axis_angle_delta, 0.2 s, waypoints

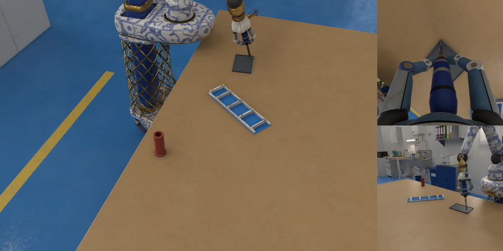R 418 -57 119, 22 29 -93, 31 -93 -21, 20, tips 0 -17 146, 21 10 146, -10 9 145. Base. Camera 667 -1580 1056, -24 67 -71, 94 33 -1

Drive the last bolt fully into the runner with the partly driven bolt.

position: -1.6 -2.2 -1.4; rotation: 0.75 -0.66 0.11 14.2; gripper: 1.8; thumb: 0.2 2.9 -1.8; index: -3.6 -2.1 -2.8; middle: 2.7 -1.9 -2.3
base: 0.0 0.0 0.0
